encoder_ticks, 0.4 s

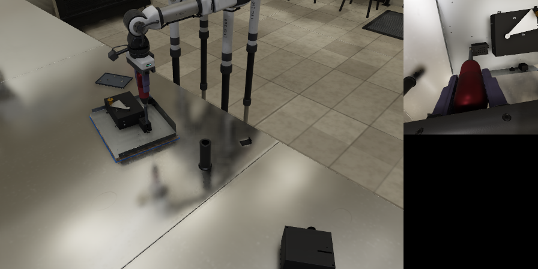R joints -73 105 93 106 75 83 -12, 696 160 225, 0 -3 -100, -33 -94 3, 35. Torso joints 672. Base. Camera 1422 892 856, -64 -43 -64, -56 83 0
1212,3238,3102,3255,2905,2993,1913,35,672,0,0,2048

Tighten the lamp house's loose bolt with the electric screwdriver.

1211,3236,3103,3256,2907,2991,1914,25,672,0,0,2048
